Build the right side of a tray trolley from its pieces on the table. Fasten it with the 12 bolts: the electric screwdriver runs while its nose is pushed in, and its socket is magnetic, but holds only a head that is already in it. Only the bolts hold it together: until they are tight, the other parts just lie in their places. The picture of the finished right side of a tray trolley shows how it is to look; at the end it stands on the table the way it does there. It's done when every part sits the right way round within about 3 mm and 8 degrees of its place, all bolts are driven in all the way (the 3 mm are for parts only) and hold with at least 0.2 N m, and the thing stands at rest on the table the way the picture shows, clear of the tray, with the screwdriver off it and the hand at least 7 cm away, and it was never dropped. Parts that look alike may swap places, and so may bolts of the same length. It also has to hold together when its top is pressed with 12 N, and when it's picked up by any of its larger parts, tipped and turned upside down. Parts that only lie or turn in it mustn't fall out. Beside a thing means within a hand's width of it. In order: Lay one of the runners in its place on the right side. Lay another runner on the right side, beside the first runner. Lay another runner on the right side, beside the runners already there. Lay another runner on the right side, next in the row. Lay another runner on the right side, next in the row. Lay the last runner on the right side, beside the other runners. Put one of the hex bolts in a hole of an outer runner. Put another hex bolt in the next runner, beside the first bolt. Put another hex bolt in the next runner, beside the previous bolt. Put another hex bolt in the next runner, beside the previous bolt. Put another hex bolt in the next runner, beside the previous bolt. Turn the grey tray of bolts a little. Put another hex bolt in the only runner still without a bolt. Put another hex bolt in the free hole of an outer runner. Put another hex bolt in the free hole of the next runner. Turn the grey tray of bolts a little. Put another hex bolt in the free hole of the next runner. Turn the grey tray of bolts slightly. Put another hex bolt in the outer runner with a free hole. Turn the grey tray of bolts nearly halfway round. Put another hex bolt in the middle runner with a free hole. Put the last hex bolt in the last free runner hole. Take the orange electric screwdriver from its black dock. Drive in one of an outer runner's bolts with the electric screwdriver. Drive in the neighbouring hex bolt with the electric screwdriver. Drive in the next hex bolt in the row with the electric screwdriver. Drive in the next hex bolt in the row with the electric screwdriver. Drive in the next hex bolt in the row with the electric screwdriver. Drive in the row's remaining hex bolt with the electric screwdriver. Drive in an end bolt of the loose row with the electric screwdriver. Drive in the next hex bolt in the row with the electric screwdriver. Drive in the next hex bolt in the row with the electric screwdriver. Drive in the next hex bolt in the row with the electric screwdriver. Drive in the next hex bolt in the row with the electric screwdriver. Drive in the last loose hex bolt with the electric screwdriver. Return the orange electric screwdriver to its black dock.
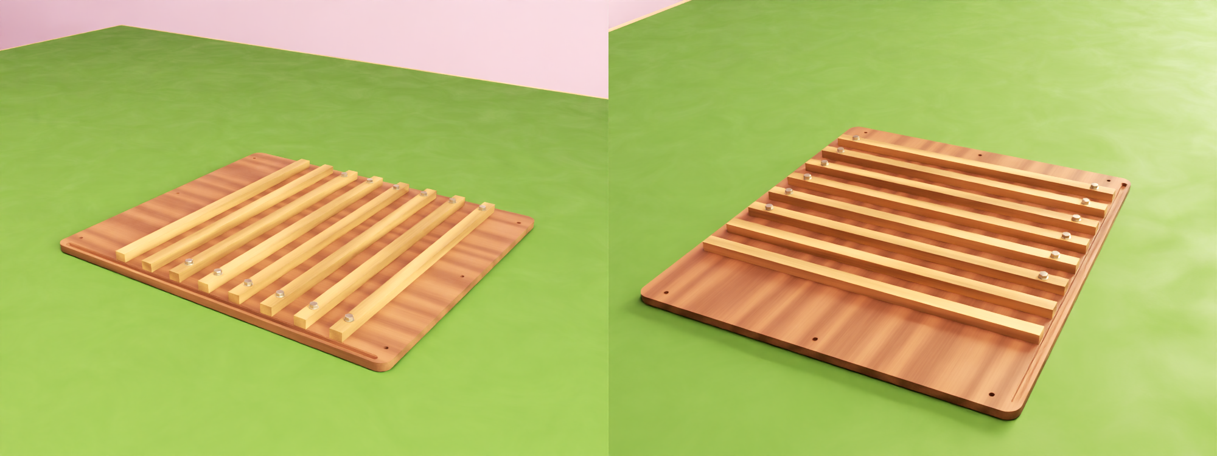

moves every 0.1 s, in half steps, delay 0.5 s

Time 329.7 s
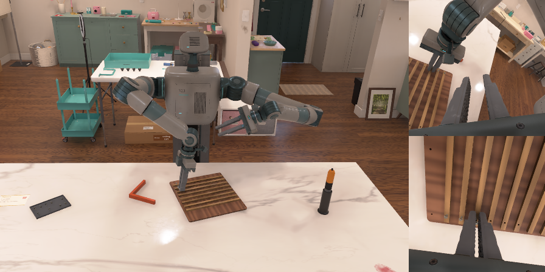C526 R476748599483598492536499407006e416634620 L516687631409542497468435569025e640685684

hold
hold
hold
hold
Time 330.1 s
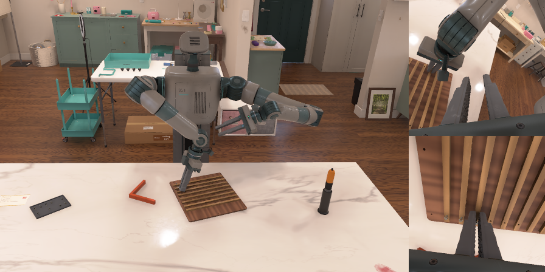C526 R476748599470594486536497407006e429633620 L516687631409542497468435569025e640685684

hold
hold
hold
hold
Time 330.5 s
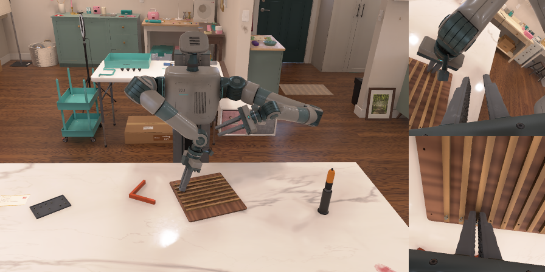C526 R476748599471595486536497407006e429633620 L516687631409542497467435569025e640685684

hold
hold
hold
hold
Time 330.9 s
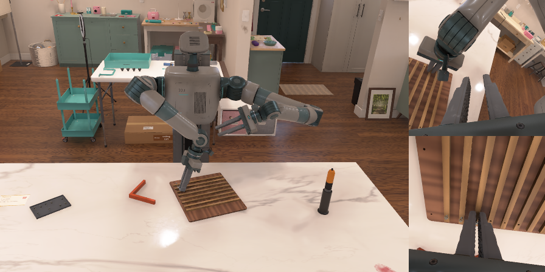C526 R476748599471595486536497407006e429633620 L516687631409542497467435569025e640685684

hold
hold
hold
hold
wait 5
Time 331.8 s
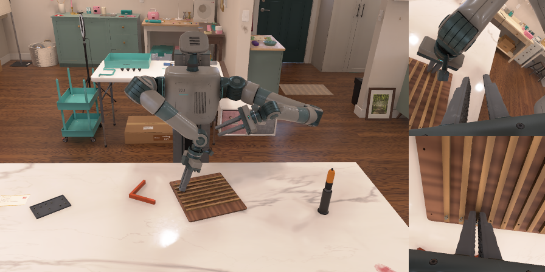C526 R476748599471595486536497407006e429633620 L516687631409542497467435569025e640685684

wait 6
R500498502500500500514
R500498502500500500507
R498498502
hold
R496496501
R497492503
R497486503
R494474501500500498500
